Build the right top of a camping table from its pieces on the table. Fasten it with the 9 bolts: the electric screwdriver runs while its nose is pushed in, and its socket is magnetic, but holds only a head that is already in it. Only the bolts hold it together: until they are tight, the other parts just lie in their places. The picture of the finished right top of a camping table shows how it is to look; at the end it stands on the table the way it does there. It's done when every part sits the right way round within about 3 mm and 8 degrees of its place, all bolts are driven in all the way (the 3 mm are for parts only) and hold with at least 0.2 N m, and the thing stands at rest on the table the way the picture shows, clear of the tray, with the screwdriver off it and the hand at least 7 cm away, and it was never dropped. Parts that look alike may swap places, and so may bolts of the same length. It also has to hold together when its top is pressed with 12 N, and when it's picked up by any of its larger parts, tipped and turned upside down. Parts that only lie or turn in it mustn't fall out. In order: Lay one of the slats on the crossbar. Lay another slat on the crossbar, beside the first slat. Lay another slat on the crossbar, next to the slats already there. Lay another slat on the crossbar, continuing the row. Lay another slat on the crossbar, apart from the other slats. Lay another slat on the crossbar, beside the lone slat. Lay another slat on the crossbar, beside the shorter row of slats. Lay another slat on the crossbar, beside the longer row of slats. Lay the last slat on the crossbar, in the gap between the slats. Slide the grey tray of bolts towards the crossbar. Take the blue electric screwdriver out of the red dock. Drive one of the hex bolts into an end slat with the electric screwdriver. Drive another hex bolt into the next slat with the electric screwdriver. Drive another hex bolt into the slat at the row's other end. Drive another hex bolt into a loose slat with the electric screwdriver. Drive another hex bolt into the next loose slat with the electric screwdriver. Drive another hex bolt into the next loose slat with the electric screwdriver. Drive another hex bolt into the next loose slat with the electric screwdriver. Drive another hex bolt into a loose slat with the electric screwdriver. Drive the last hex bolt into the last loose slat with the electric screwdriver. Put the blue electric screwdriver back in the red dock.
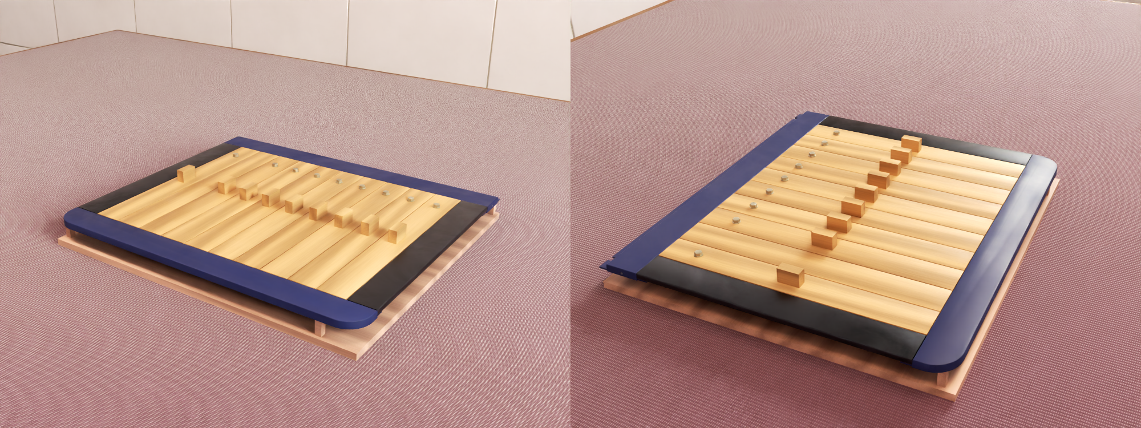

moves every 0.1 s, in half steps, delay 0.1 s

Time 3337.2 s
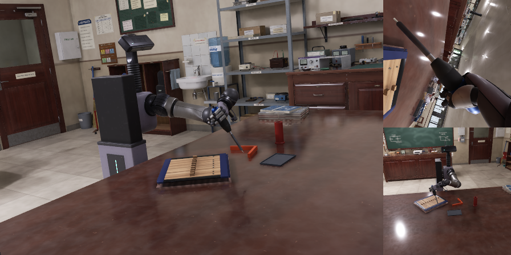C512 R512578642420547462534483408000t512550597i517540599m504530599r491539595e517588745

R462480474499480547500
R463480475501482546500
R464482474501482546500
R464488474501484541500
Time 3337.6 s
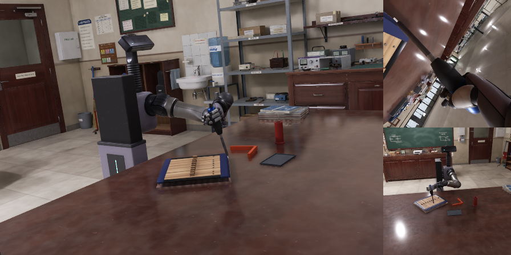C512 R505575637415523452548496413000t512550597i517540599m504530599r491539595e516589745

R467500475500486537500
R474516483501490525500
R484528488499494514500
R493524495
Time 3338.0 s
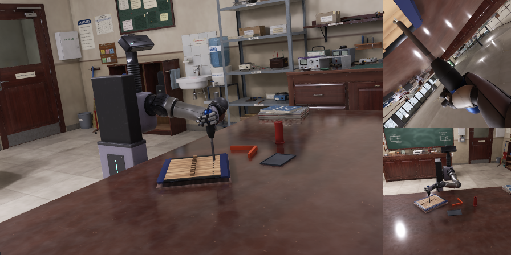C512 R500576633416509447553504416000t512550597i517540599m504530599r491539595e516590745

Re496510498
hold
R498498504501500497500
hold
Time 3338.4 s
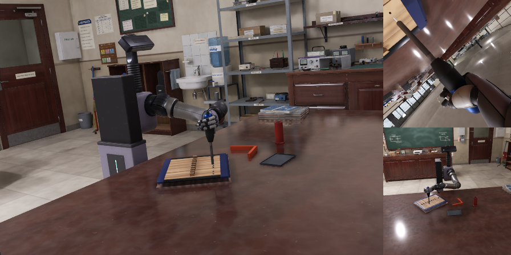C512 R500578632416508446554505416000t512550597i517540599m504530599r491539595e516592745

hold
hold
R499496503502500499500
hold
hold
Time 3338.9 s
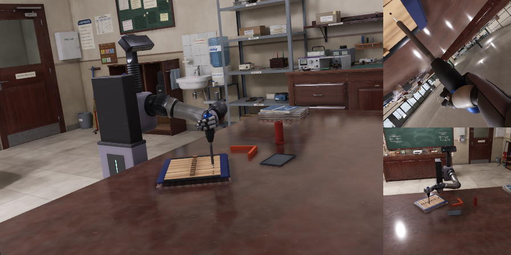C512 R500578632416508446554505416000t512550597i517540599m504530599r491539595e516592745

hold
hold
hold
hold
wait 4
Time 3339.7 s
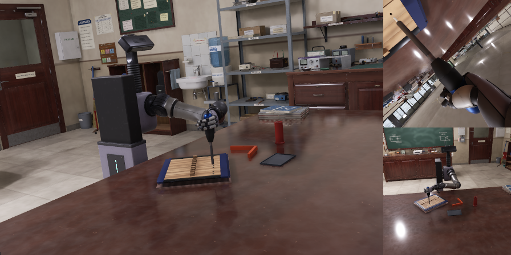C512 R500578632416508446554505416000t512550597i517540599m504530599r491539595e516591745

hold
hold
hold
hold
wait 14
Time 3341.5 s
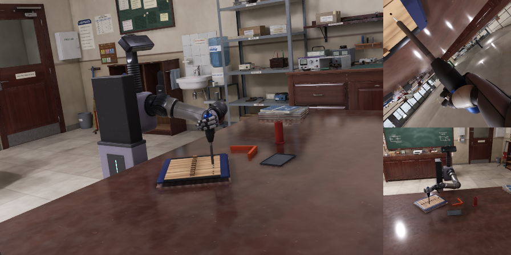C512 R500578632416508446554505416000t512550597i517540599m504530599r491539595e516591745

hold
hold
hold
hold
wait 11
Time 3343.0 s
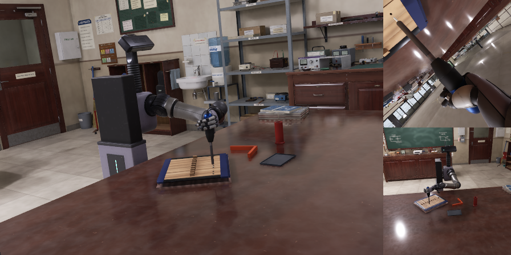C512 R500578632416508446554505416000t512550597i517540599m504530599r491539595e516591745

hold
hold
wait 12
R498500504
R497504502
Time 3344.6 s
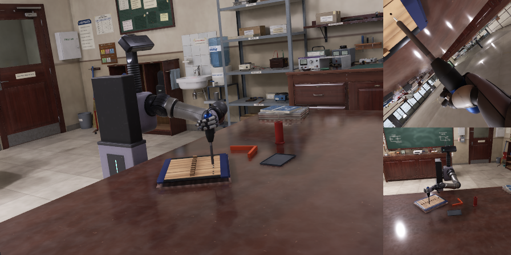C512 R500578632416508446554505416000t512550597i517540599m504530599r491539595e516591745

R496508500499500498500
R497508499
R497508499
hold
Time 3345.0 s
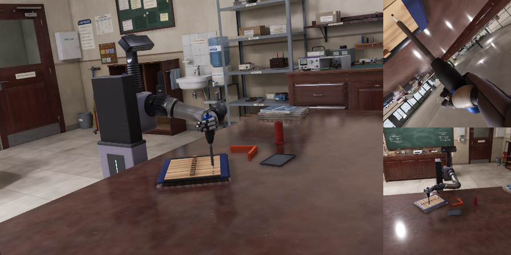C512 R499580632416509446554505416000t512550597i517540599m504530599r491539595e516592745

R498502504
R499500503
R499500503
R499500503
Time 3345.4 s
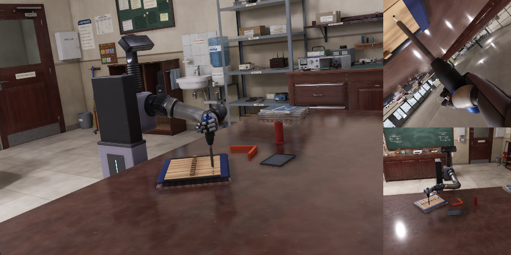C512 R499581632416508446554505416000t512550597i517540599m504530599r491539595e515592745

R500500504
R500502504
R499496503
R499496503
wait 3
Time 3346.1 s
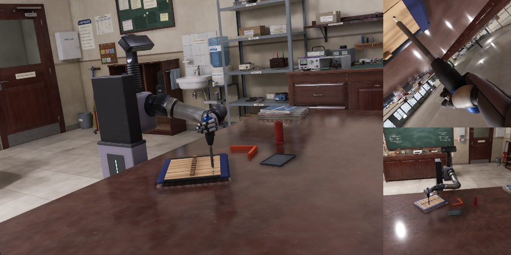C512 R499581632416509446554505416000t512550597i517540599m504530599r491539595e515592745

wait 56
R500494504
R500492504
R501492506
hold
hold
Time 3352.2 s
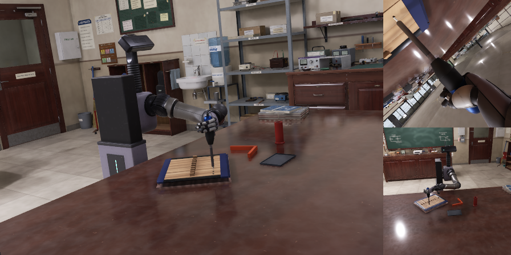C512 R500581632416508446554505416000t512550597i517540599m504530599r491539595e516592745

R500498504
hold
R500500504
hold
R499500503
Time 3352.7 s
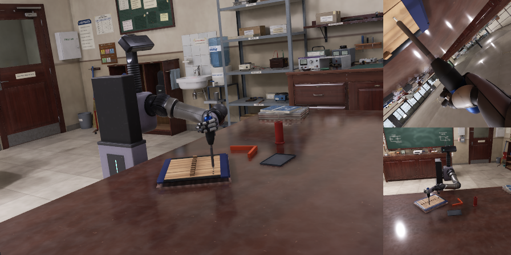C512 R500581632416509446554505416000t512550597i517540599m504530599r491539595e516592745

R499500503
hold
R498500504
R499496503
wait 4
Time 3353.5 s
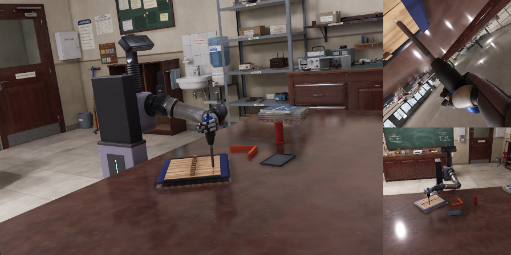C512 R500581632416509446554505416000t512550597i517540599m504530599r491539595e516592745

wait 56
R498494504
R498492504
R498490504
hold
R498494504
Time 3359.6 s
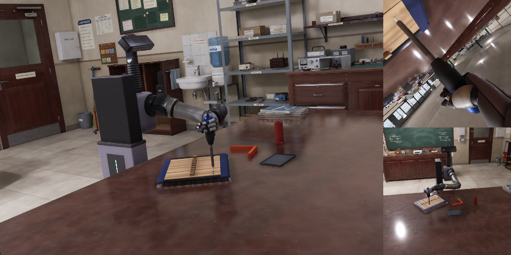C512 R500581632416508446554505416000t512550597i517540599m504530599r491539595e516592745

hold
R498498504
hold
hold
R499500503
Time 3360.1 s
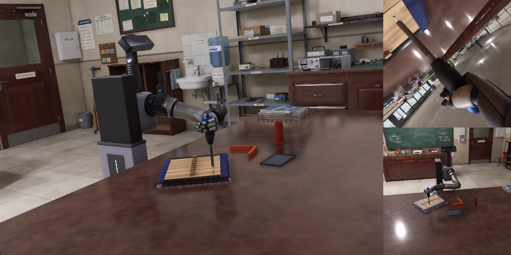C512 R499581632416509446554505416000t512550597i517540599m504530599r491539595e516592745

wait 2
R499498503
R499498503
R499500503
hold
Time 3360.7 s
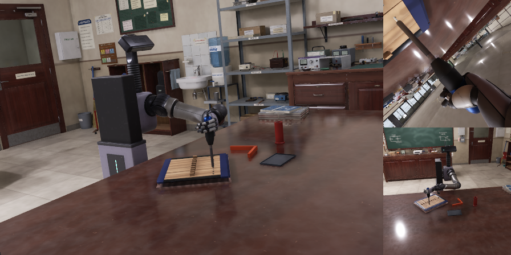C512 R499581632416508446554505416000t512550597i517540599m504530599r491539595e516592745

hold
R499496503
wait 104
R499494503
R499492503
hold
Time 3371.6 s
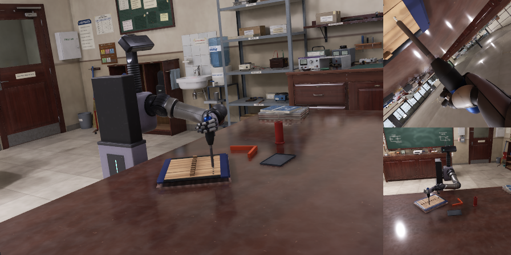C512 R499581632416509446554505416000t512550597i517540599m504530599r491539595e516592745

hold
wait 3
R499498503
R499500503
hold
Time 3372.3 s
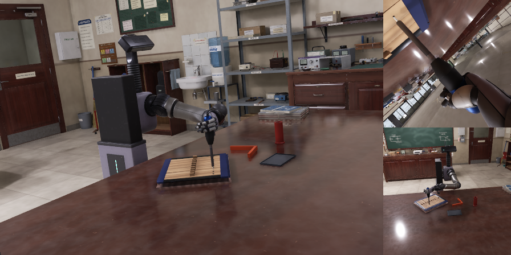C512 R499581632416509446554505416000t512550597i517540599m504530599r491539595e516592745

hold
R498498504
R498498504
R499500503
hold
R499500503
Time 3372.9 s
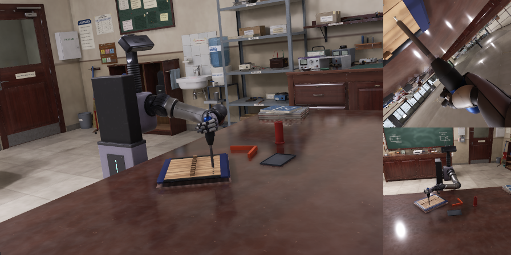C512 R499581632416509446554505416000t512550597i517540599m504530599r491539595e516592745

R499500503
hold
R499500505
hold
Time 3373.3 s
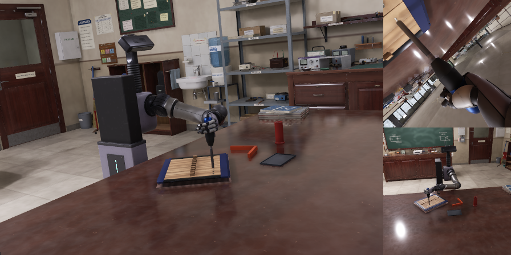C512 R499582632416509446554505416000t512550597i517540599m504530599r491539595e516592745

hold
R499498505
hold
R499500505
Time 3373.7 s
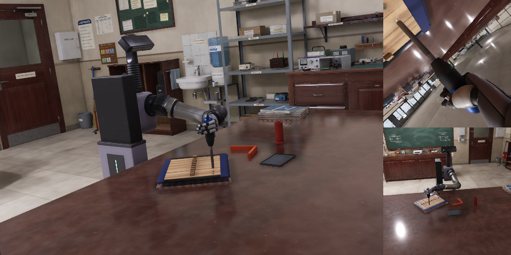C512 R499582632416508446554505416000t512550597i517540599m504530599r491539595e516593746

hold
hold
R499496503
hold
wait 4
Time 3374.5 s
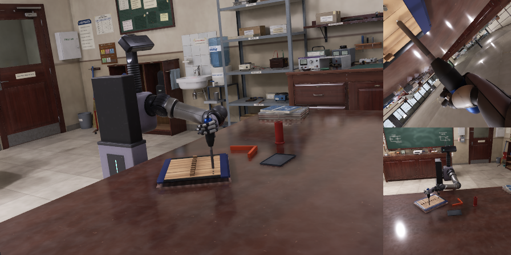C512 R500583632416508446554505416000t512550597i517540599m504530599r491539595e516593746

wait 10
R498498504
R498502504
R499506505
R499510505
R500512504502500499500
hold
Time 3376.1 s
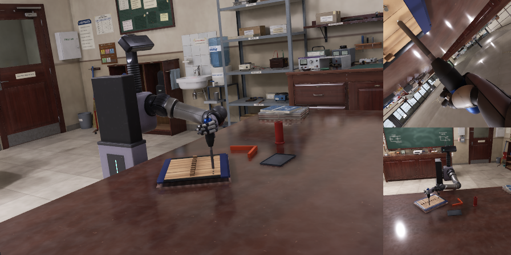C512 R499583633416509446554504416000t512550597i517540599m504530599r491539595e516593746

R501508502
hold
hold
hold
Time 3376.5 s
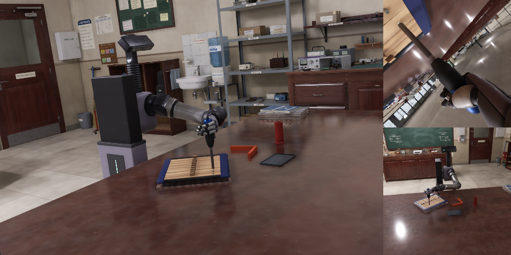C512 R499584633416509446554504416000t512550597i517540599m504530599r491538595e516593746

R501508502
hold
hold
hold
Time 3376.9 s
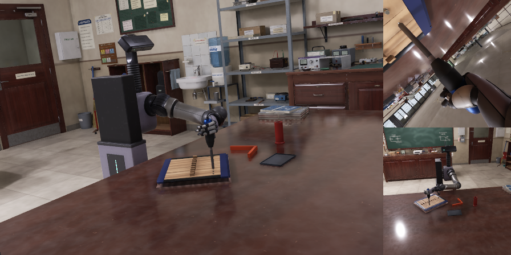C512 R499584633416510446554504416000t512550597i517540599m504530599r491538595e516593746

hold
R499506503
hold
R499508503
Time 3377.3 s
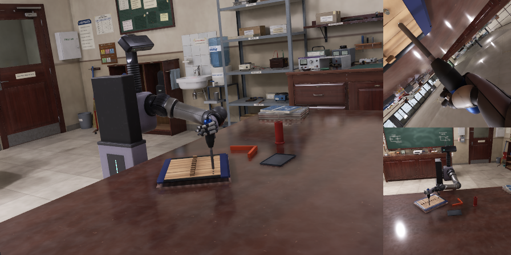C512 R499584633416510446554504416000t512550597i517540599m504530599r491538595e516593746

hold
hold
hold
hold
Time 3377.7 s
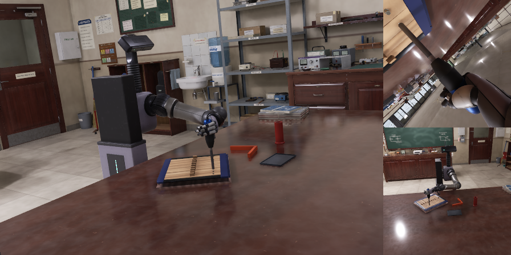C512 R499584633416510446554504416000t512550597i517540599m504530599r491538595e516593746

hold
hold
R501508502
hold
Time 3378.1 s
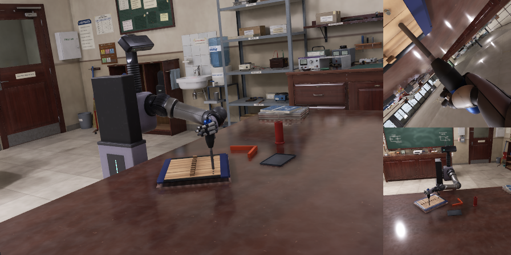C512 R499584633416510446554504416000t512550597i517540599m504530599r491538595e516593746

hold
hold
hold
R499508503
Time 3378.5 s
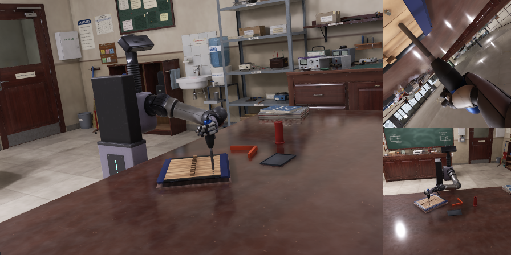C512 R499585633416510446554504416000t512550597i517540599m504530599r491538595e516593746

hold
hold
hold
hold
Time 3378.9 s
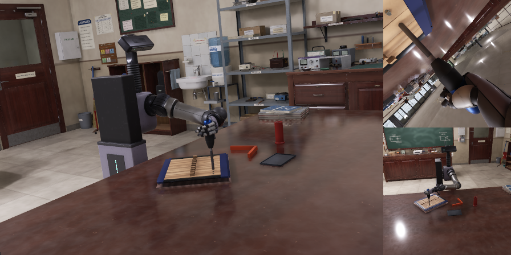C512 R499585633416510446554504416000t512550597i517540599m504530599r491538595e516593746

hold
R501508502
hold
hold
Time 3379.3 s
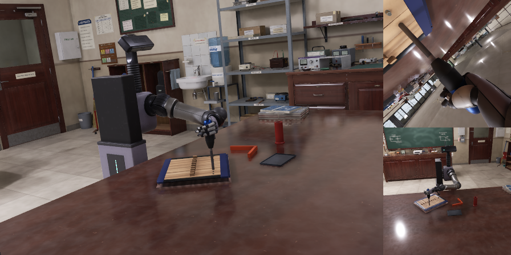C512 R499585633416510446554504416000t512550597i517540599m504530599r491538595e516594746

hold
hold
R500508504
R500508504
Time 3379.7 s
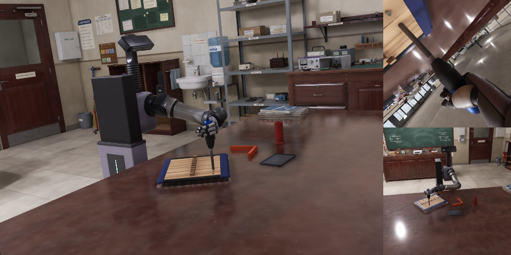C512 R499585632416510446554504416000t512550597i517540599m504530599r491538595e516594746

hold
hold
hold
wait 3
Re532402519
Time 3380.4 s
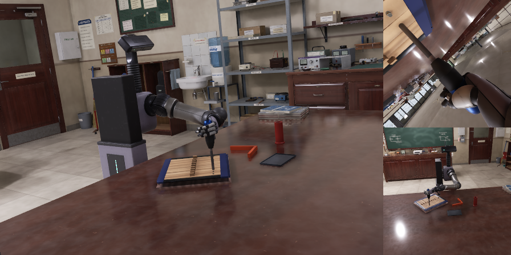C512 R499585633416510446554504416000t512550597i517540599m504530599r491538595e516594746

hold
hold
hold
hold
